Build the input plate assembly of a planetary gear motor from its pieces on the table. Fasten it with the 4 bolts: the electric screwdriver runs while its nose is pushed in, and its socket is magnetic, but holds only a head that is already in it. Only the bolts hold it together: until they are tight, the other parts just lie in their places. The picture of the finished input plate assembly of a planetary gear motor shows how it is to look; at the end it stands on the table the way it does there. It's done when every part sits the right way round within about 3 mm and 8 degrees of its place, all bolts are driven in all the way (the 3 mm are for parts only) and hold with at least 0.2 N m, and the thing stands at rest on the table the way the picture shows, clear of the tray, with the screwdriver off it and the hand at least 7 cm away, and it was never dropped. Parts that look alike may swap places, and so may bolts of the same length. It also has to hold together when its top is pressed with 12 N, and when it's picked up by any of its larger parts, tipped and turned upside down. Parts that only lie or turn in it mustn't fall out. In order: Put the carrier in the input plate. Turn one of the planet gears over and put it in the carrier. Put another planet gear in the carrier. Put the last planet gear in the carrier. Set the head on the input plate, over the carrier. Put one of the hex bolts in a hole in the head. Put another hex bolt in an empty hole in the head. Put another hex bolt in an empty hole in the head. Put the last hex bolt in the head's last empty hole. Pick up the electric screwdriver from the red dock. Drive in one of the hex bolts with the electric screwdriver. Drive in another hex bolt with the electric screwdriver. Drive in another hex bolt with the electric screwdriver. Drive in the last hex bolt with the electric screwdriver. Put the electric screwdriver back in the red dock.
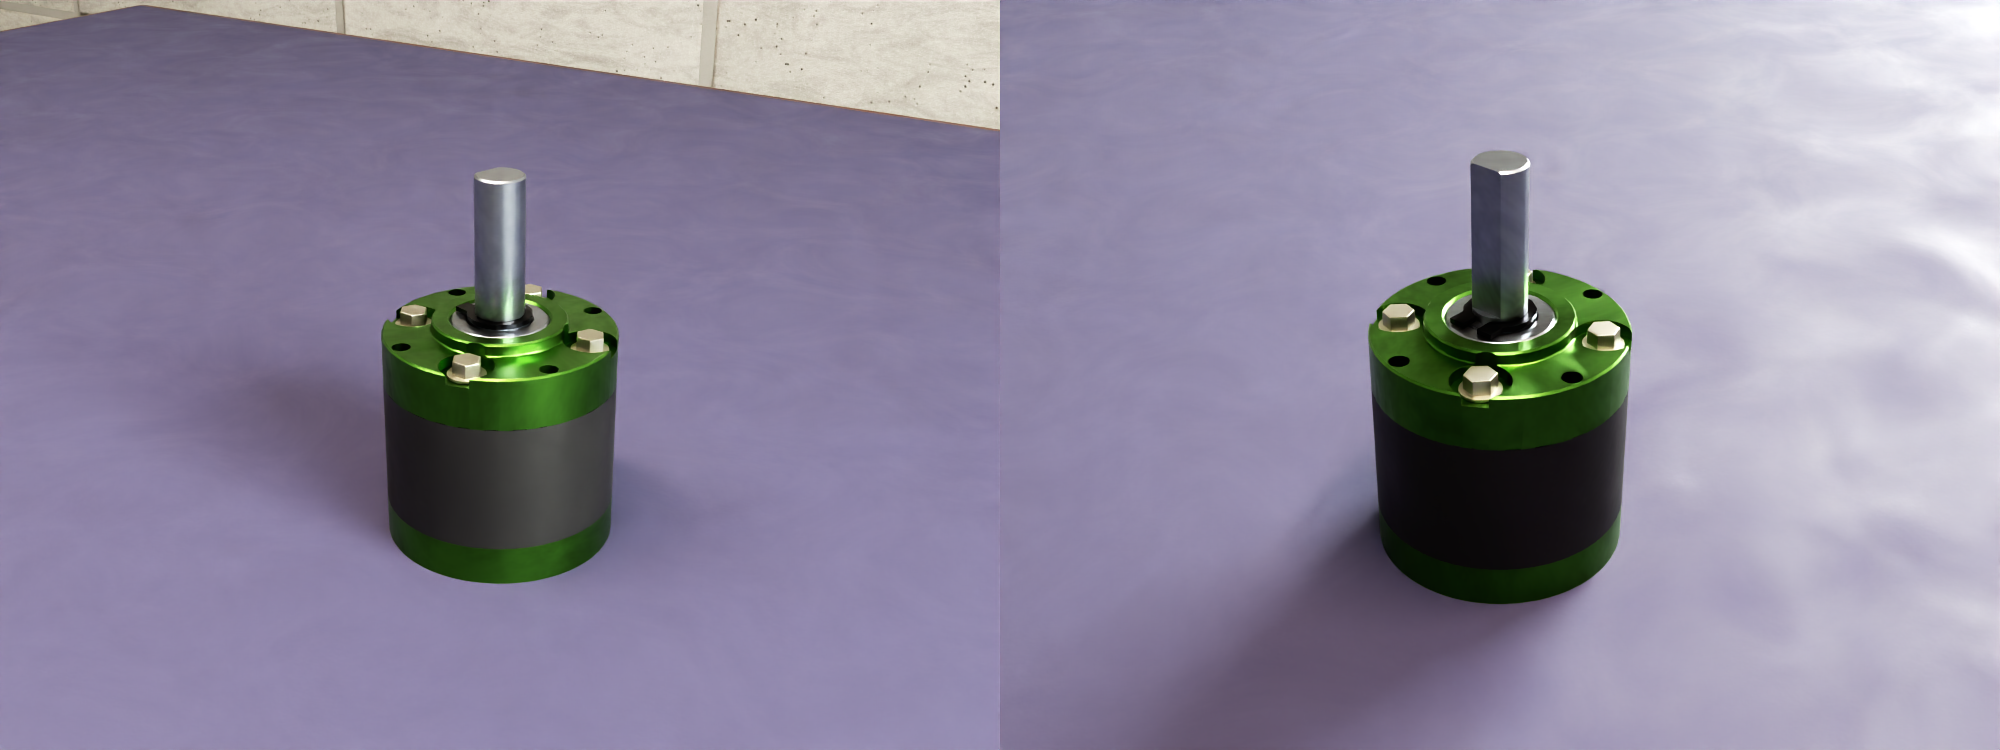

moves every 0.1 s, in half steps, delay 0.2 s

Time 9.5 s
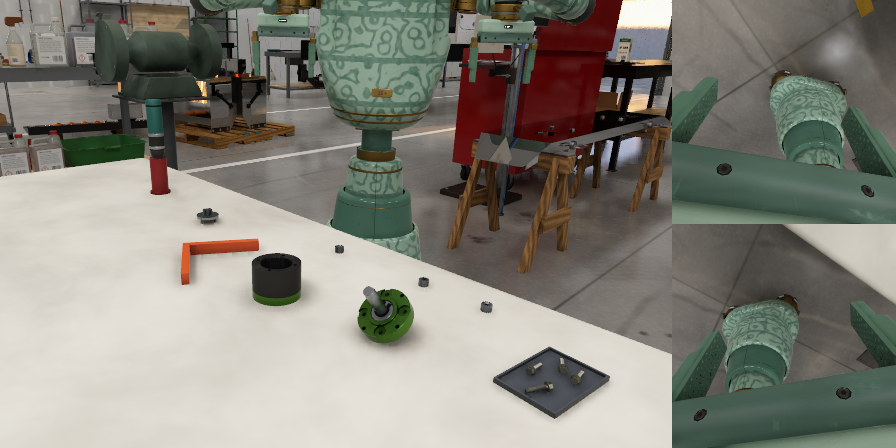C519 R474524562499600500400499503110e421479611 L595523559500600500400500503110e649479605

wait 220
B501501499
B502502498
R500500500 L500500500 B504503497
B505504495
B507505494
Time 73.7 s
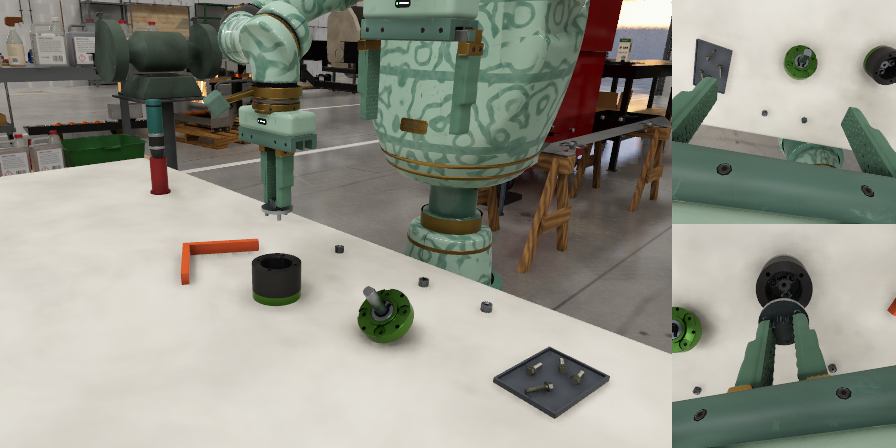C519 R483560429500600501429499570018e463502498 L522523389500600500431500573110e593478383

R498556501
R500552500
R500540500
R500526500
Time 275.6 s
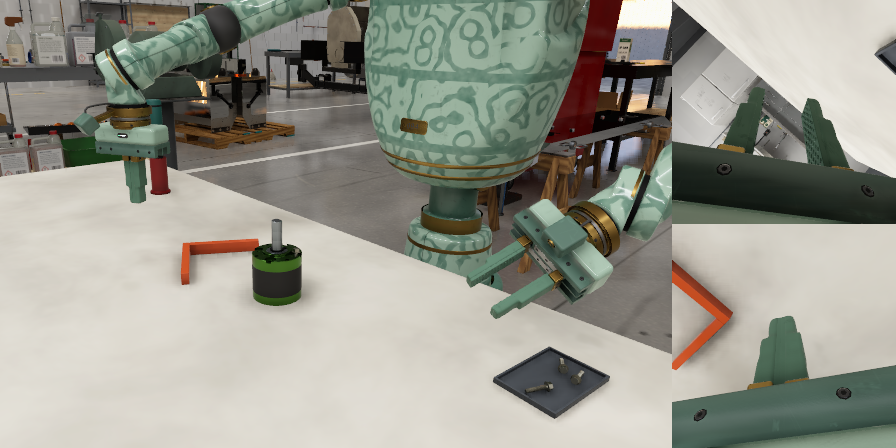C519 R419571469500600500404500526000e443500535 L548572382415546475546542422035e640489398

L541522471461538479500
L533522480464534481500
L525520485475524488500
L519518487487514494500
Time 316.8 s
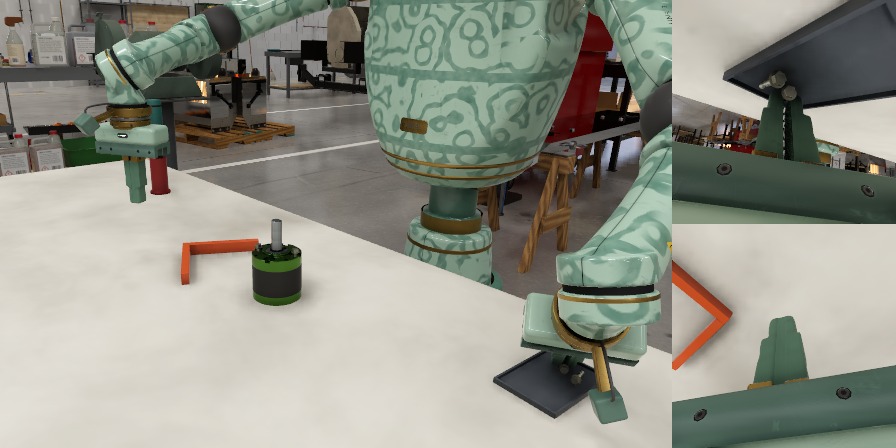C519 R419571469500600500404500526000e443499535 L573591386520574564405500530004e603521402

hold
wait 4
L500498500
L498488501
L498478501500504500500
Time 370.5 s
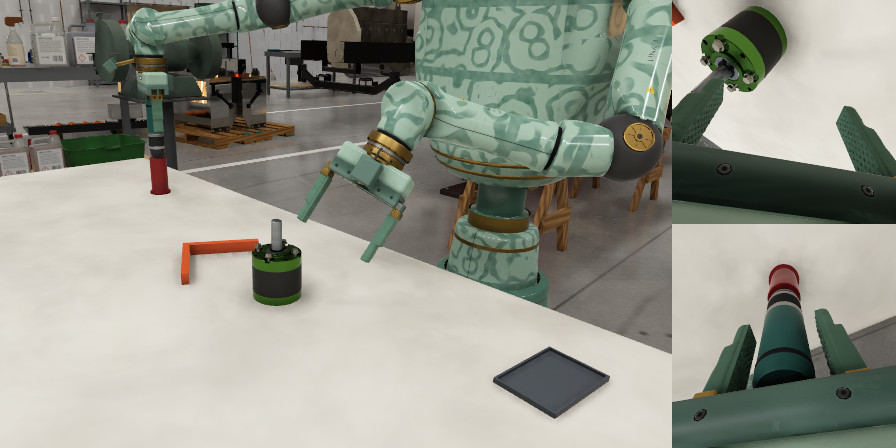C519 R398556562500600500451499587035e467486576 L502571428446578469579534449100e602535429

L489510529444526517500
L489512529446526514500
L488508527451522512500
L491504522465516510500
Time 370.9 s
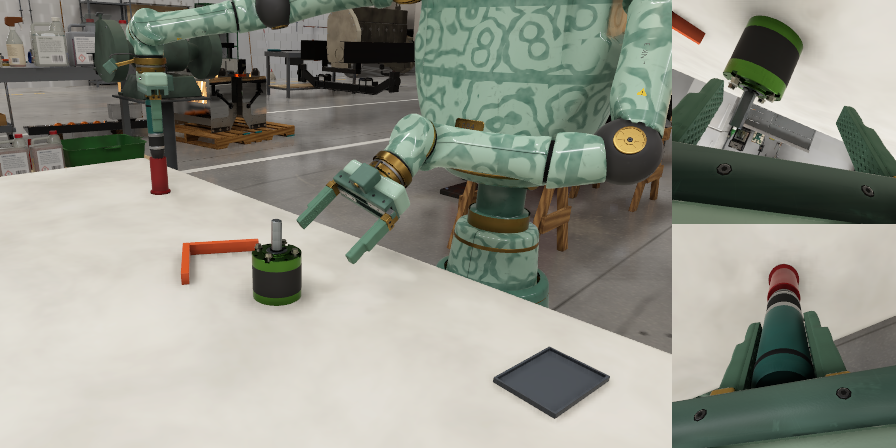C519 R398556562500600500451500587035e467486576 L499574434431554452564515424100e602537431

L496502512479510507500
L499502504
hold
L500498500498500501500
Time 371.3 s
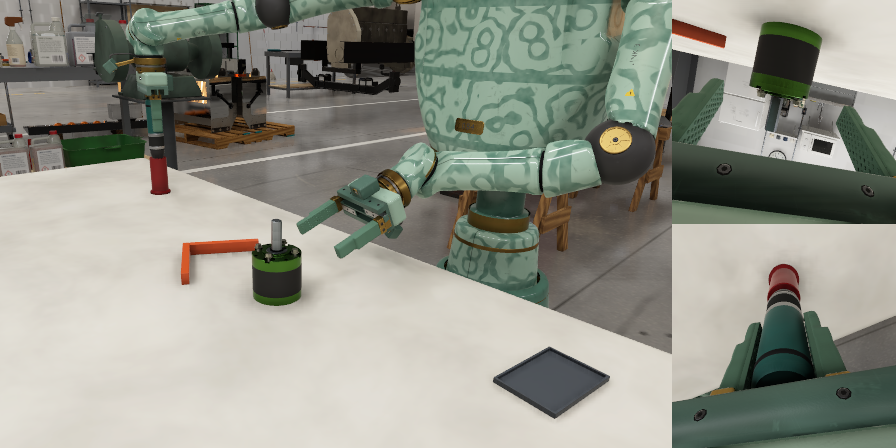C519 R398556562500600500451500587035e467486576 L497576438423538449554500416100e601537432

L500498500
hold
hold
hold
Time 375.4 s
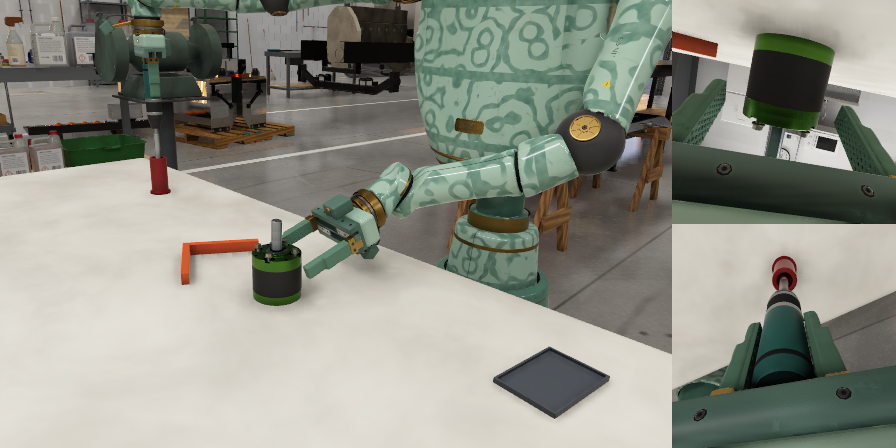C519 R399533562499600501451499587035e468477583 L485582431422537449555499416096e589533435

R552482429 L483508489502500499460
R559488420 L494504496502500499460
R562492415 L499500498500500500460
R559494414e496494493 L501500502500502500490
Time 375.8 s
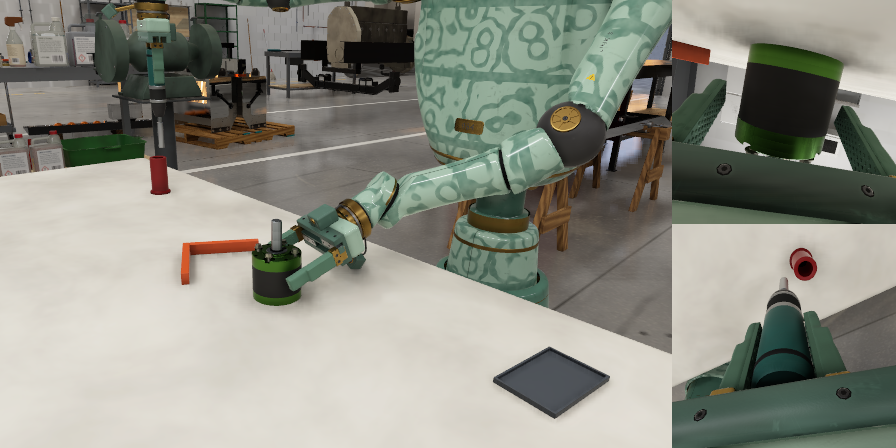C519 R407528550499600501451499587035e470476586 L480585428423538449555499416076e585532437

R557496413 L501500502500502500490
R559494412 L501500502500500500490
R563492413
R561490412
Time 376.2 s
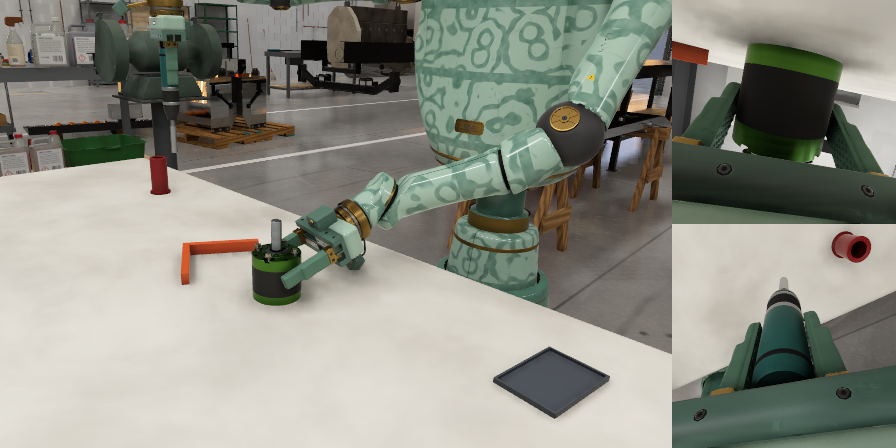C519 R419527531499600501451499587035e468476584 L480585428423538449555499416073e585532436

R558488410
R560488410
R560490410
R559492414
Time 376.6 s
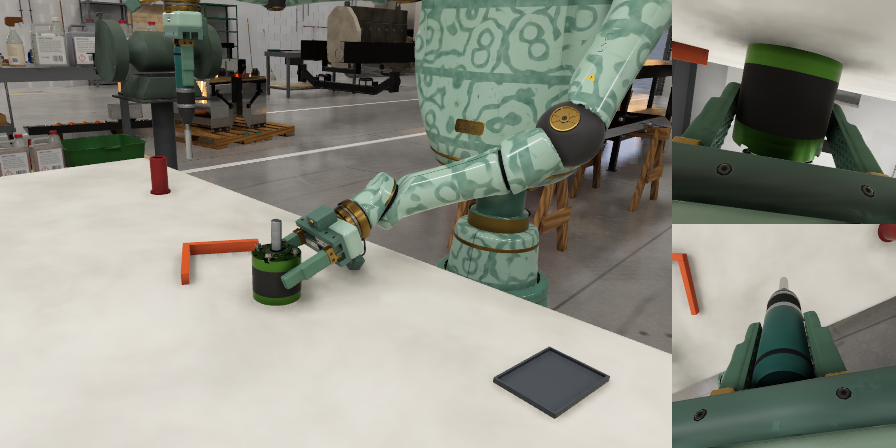C519 R433525512499600501451499587035e465476575 L480585428423537449555499416073e585532436

R560494416
R560492416
R560492416
R558492417
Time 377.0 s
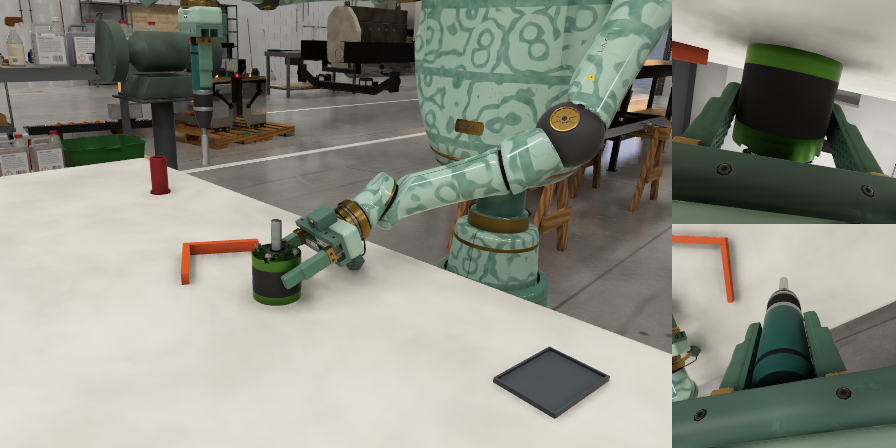C519 R446524493499600501451499587035e462476561 L480585428423537449555499416073e585532436

R558492417
R558492415
R557492413
R557492413
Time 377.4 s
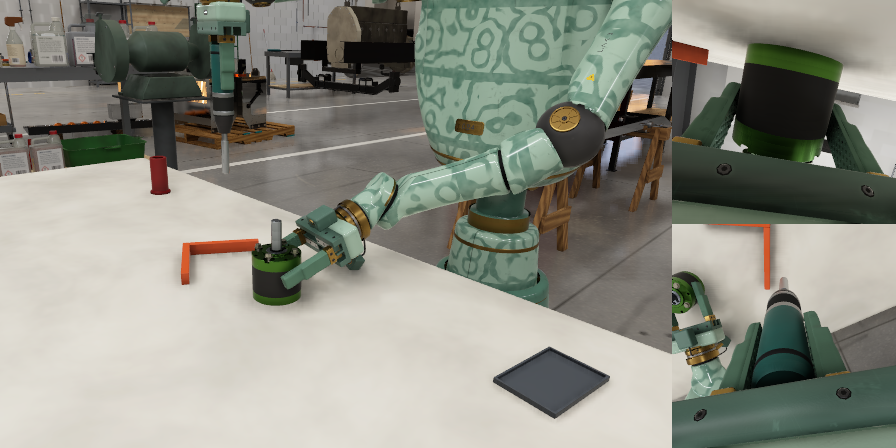C519 R459523474499600501451499587035e462475544 L480585428423537449555499416073e585532437

R559492414
R561492418e528500416
R559494420
R556502422
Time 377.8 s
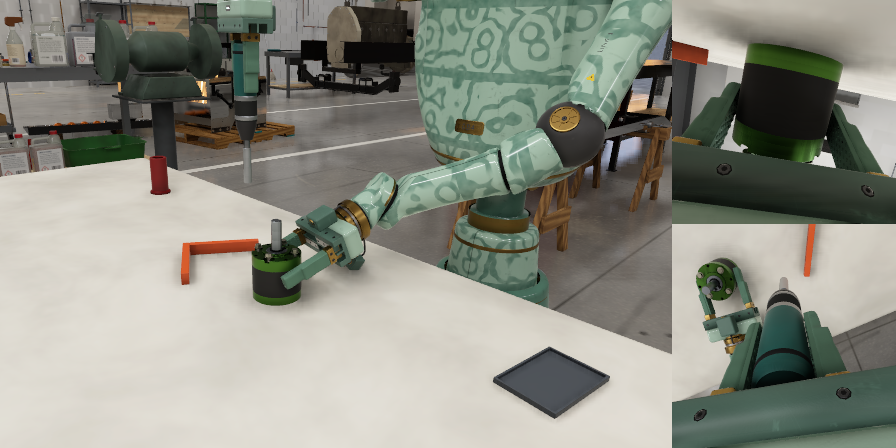C519 R471522455499600501451499587035e467474524 L480585428423537449555499416073e585531437

R550514430
R536532450
R520546472
R508544491
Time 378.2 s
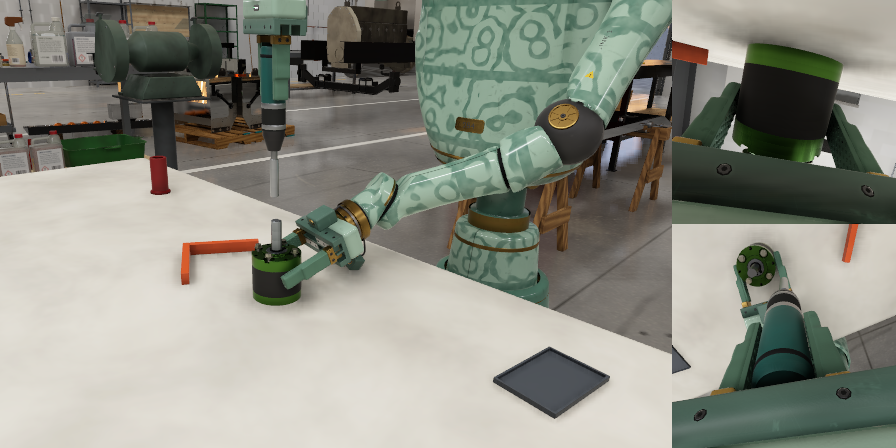C519 R483525438500600501451499587035e475476509 L480585428423537449555499416073e585531437

R500532500
R497516503
R499506503
hold
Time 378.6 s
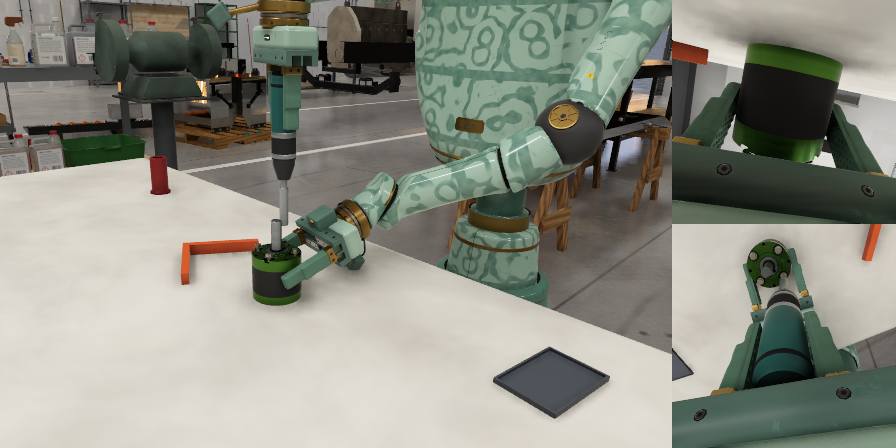C519 R485534436499600500451499587035e476480508 L480585428423537449555499416073e585531437

hold
R498498501
hold
hold
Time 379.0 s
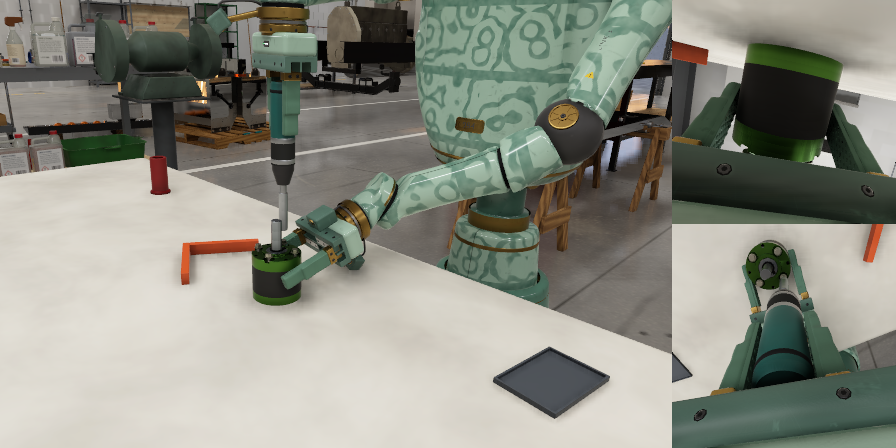C519 R484534436499600500451500587035e476481508 L480585428423537449555499416073e585531437

hold
L501500502500502500500
hold
hold
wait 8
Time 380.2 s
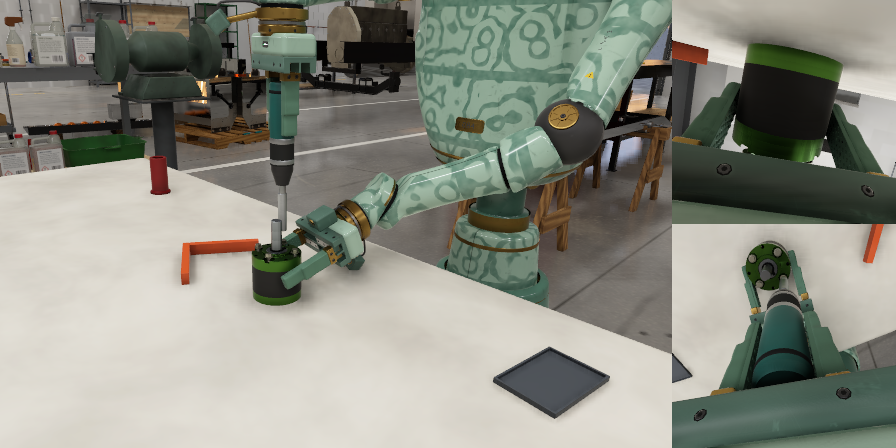C519 R484534436500600500451500587035e476481508 L480585428422537449555499416073e585531437

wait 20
R503498501
R504508501
R504514501
hold
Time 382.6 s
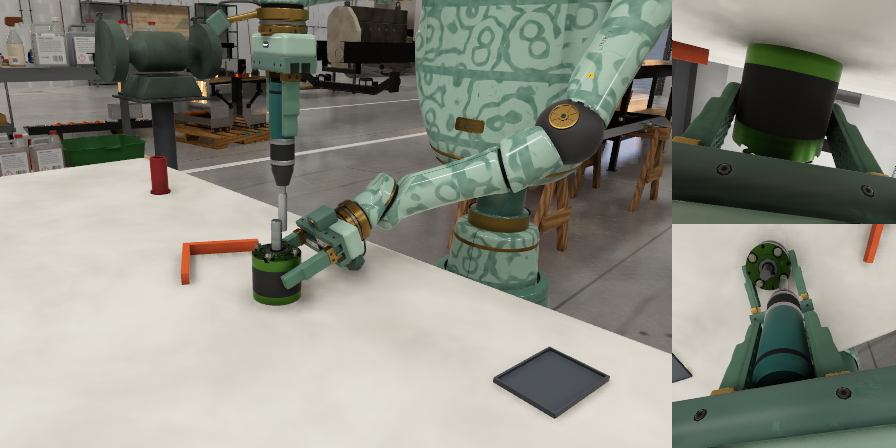C519 R485535436499600500451500587035e477481508 L480585428422537449554499416073e585531437

hold
hold
hold
hold
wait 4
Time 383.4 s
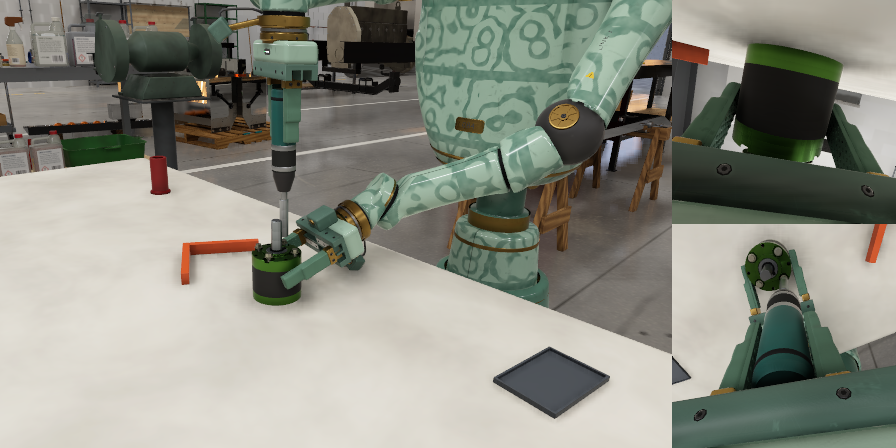C519 R485537436500600500451500587035e477482508 L480585428422537449554499416073e585531437

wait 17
R500500500
R500504500
R500508500
R500510500
R501512502
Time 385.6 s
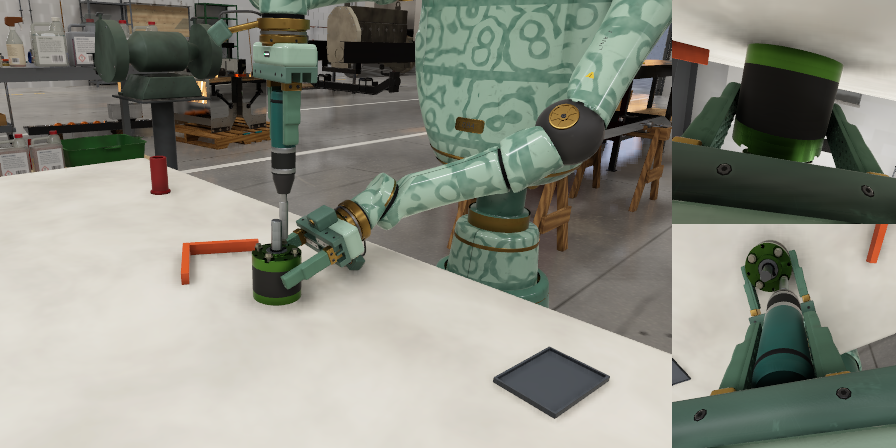C519 R485538436500600500451500587035e477483508 L480585428422537449554499416073e585531437

R501514502
hold
hold
R503510501
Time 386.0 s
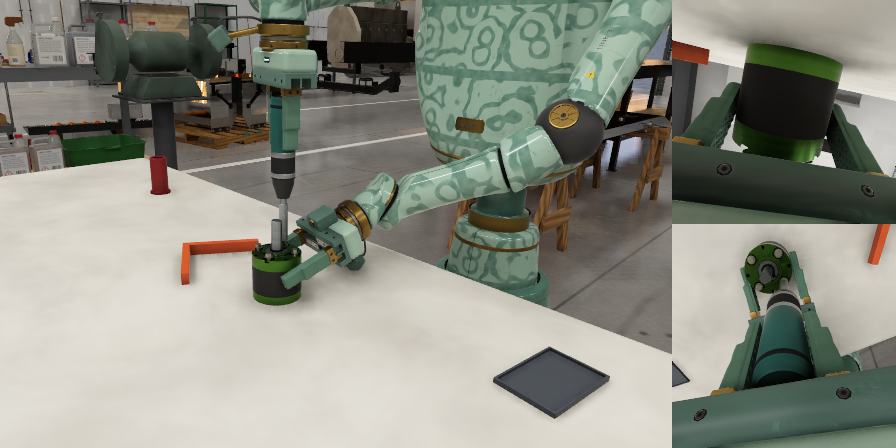C519 R484539436499600500451499587035e477484508 L480585428422537449554499416073e585531437

hold
hold
R501506502
R501510502
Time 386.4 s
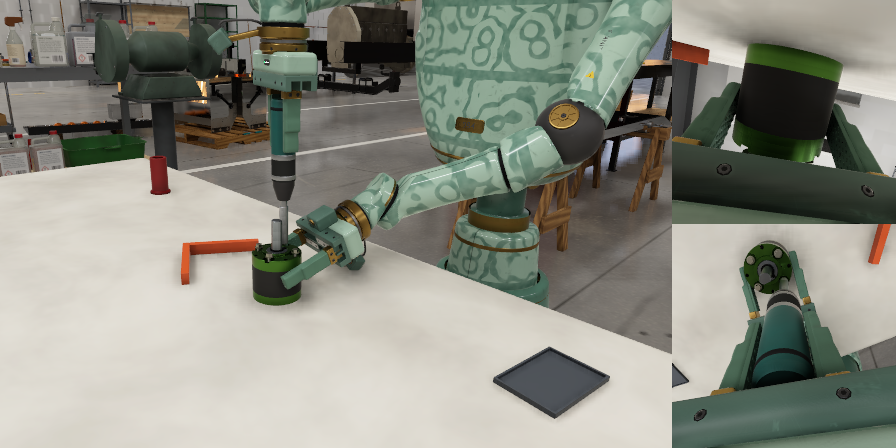C519 R485540436500600500451499587035e477484508 L480585428422537449554499416073e585531437

hold
R500508500
R500510500
hold
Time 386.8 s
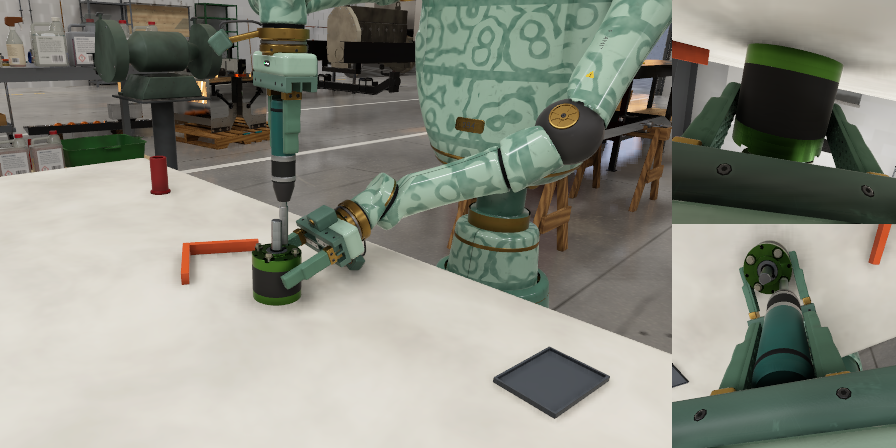C519 R485540436500600500451499587035e477484508 L480585428422537449554499416073e585531437

R501510502
R501512502
hold
hold
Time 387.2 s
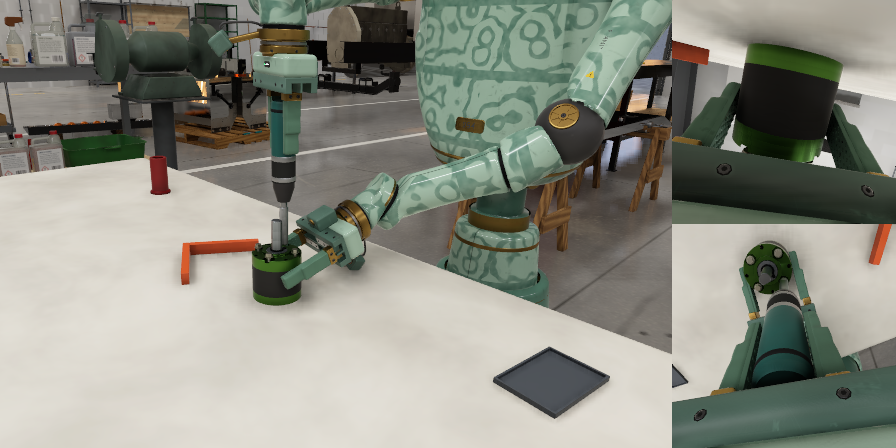C519 R485541436499600500451499587035e478484508 L480585428422537449554499416073e585531437

hold
hold
R500512500
hold
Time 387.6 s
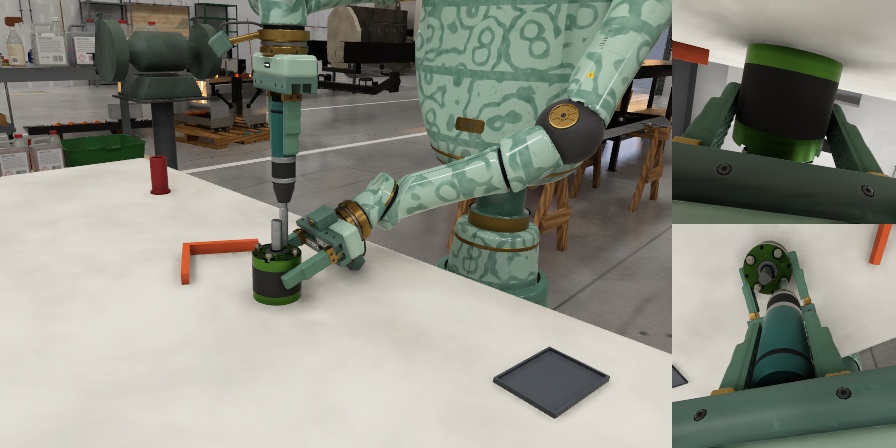C519 R485541436499600500451499587035e477485508 L480585428422537449554499416073e585531437

hold
hold
hold
R501512502
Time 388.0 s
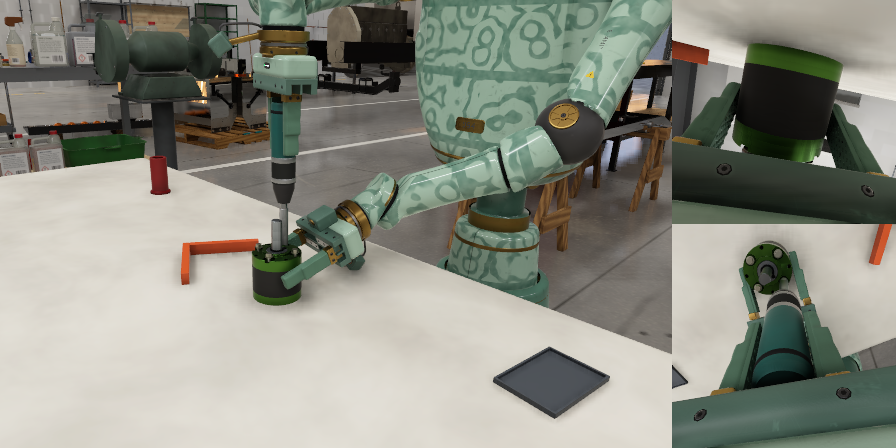C519 R485541436500600501451499587035e478485508 L480585428422537449554499416073e585531437

hold
hold
hold
hold
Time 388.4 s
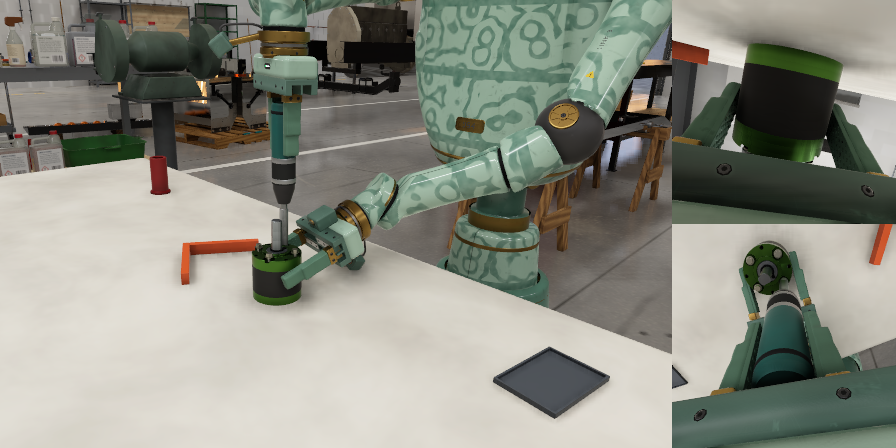C519 R485541436499600500451499587035e478485508 L480585428422537449555499416073e585531437

R500512500
hold
hold
hold
